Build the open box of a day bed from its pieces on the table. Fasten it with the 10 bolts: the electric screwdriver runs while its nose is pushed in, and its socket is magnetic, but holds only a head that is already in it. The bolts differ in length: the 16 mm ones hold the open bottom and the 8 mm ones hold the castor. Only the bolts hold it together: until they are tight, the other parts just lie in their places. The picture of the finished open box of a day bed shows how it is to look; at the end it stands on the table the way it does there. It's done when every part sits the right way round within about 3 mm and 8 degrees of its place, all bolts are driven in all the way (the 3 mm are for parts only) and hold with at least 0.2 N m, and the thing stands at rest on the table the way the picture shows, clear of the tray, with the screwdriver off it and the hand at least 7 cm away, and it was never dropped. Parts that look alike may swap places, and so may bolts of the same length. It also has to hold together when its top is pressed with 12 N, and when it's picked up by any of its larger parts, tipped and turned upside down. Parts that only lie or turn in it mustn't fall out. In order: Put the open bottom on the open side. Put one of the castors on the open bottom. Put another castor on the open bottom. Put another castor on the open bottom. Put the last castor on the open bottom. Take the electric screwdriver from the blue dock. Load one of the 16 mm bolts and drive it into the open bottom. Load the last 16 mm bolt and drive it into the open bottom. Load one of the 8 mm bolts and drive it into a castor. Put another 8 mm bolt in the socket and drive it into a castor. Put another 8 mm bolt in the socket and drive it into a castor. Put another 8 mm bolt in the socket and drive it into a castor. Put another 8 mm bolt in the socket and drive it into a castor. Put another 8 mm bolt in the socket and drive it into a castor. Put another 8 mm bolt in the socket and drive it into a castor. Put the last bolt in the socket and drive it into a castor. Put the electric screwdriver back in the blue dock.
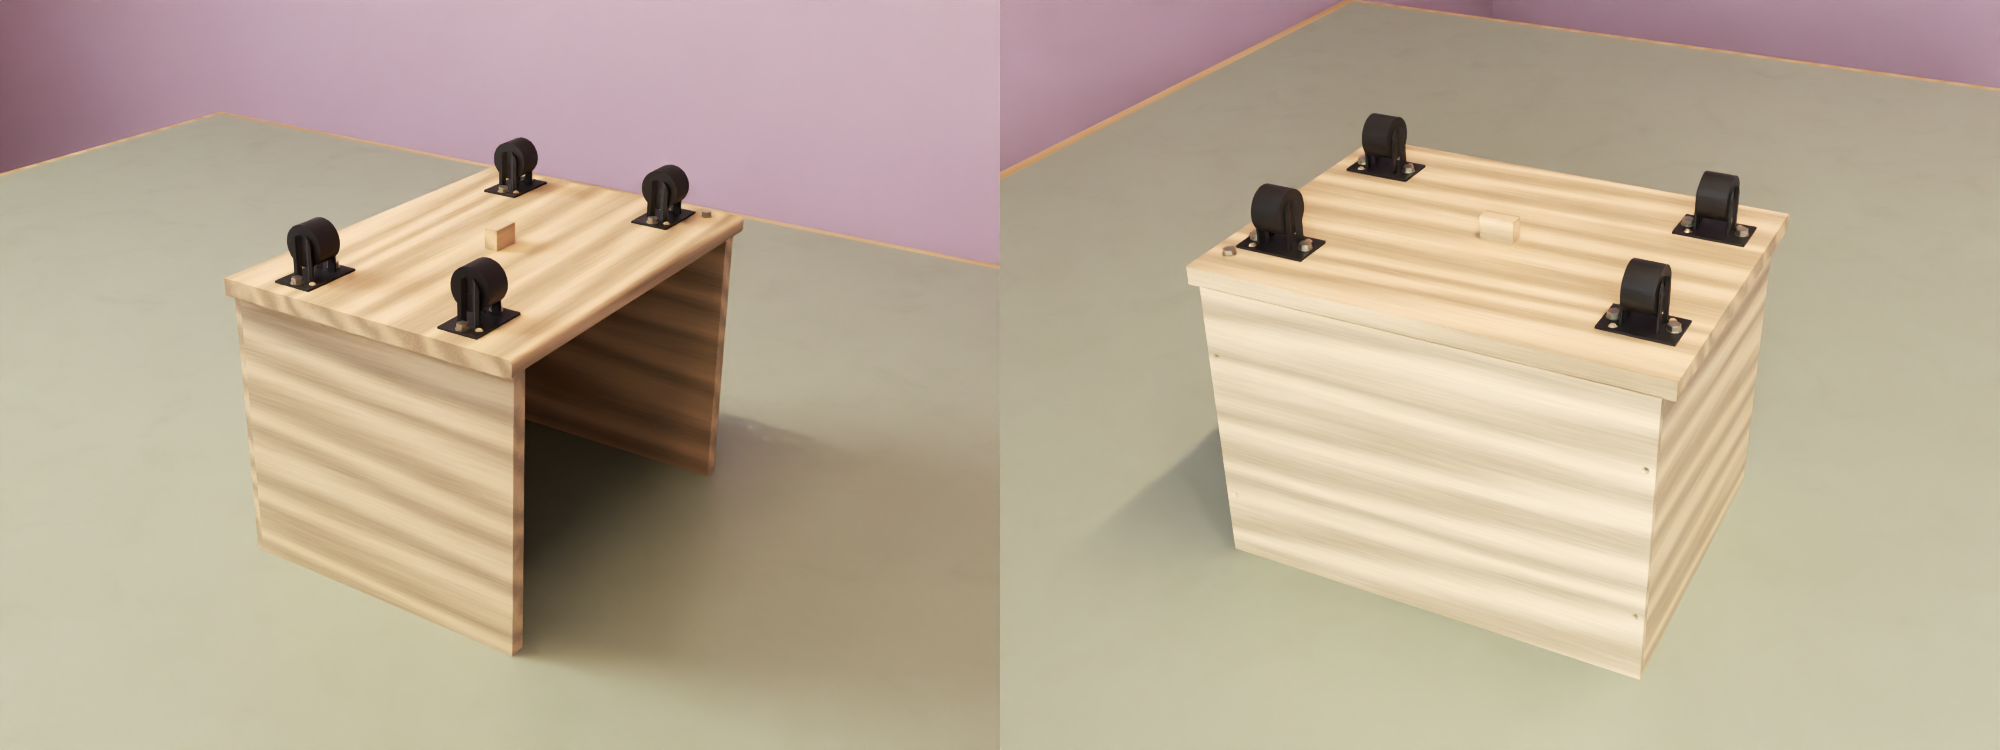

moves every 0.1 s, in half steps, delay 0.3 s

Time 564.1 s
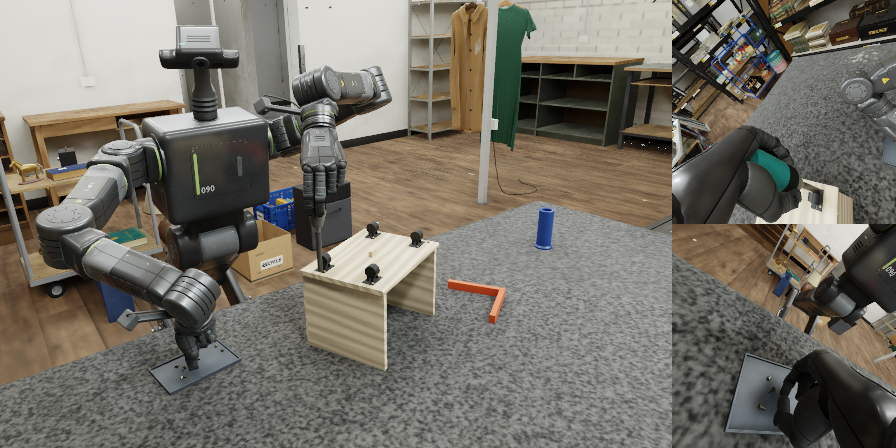C521 R427649455497600497464502593000t518539606i519552608m507545566r490541559l478541554e373586470 L490583476498600499492501600028t516480624i524438625m507435625r490456556l478458551e518538566

hold
hold
hold
Lt491473491
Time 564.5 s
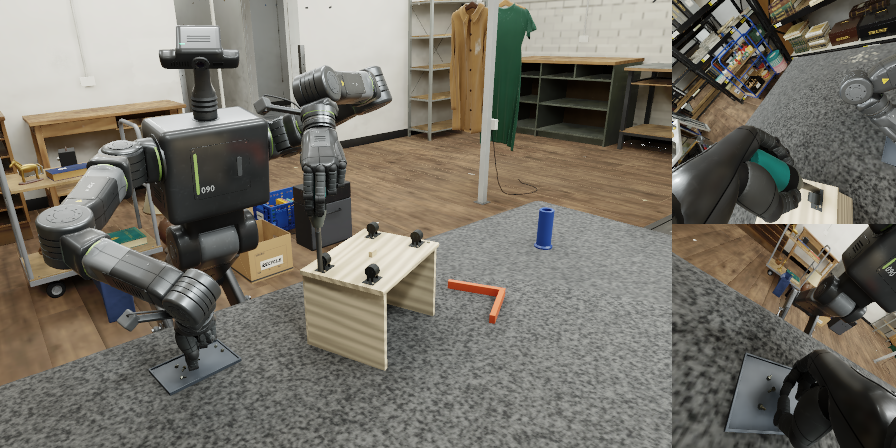C521 R427649455497600497464502593000t518539606i519552608m507545566r490541559l478541554e373586470 L490583476498600499492501600029t516479624i524437625m507435625r490456556l478458551e518538566

Ri500496497 L503510503t496476494i498509497m499511496
Rt501503499 Lt496489498i499504499m500505498
Lt500501500i500499500m501500500r500500501
L503510503i500499500m500499500r500500501
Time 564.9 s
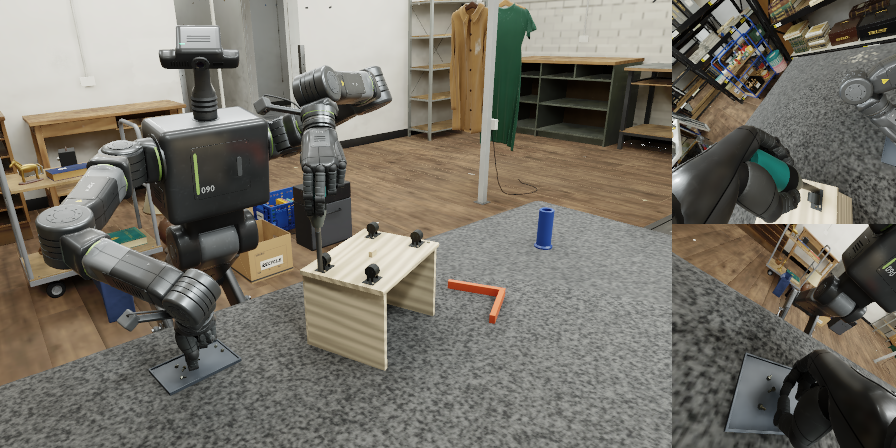C521 R427649455497600497464502593000t518539606i519552608m507545566r490541559l478541554e373586470 L490583476498600499492501600029t515479624i524438625m507434625r489456556l478458551e518538566

Rt500503499 Lt499501500i500498500m500498500r500499500
Lt498501500i500498500m500498500r500500499
Lt499503500i500496500m500496500
Lt499502500i500492500m500495500r500501502l501502504
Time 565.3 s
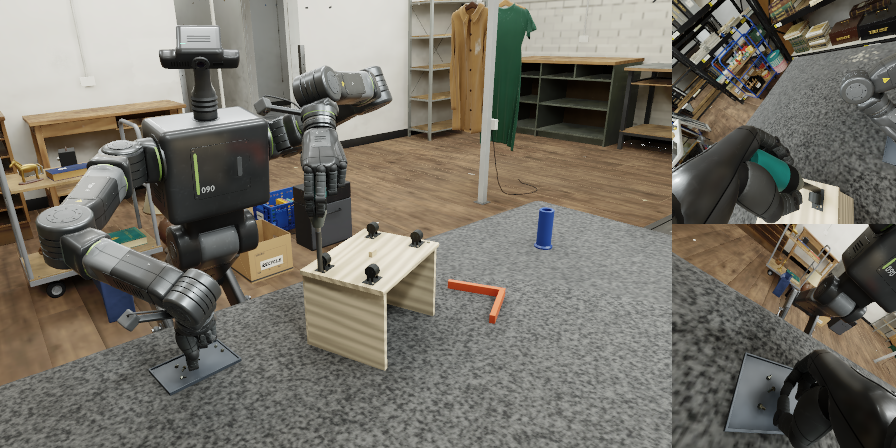C521 R427649455497600497464502593000t518539607i519552608m507544566r490541559l478541554e373586470 L490583476498600499492501600033t516482624i525436626m507433625r489456556l478458551e518538566

Lt499501500i499493500m499496500r501502505l500501503
Lr501503510l501502506
Lt499499500r501502507l500500504
L503510503r500501507l500500502
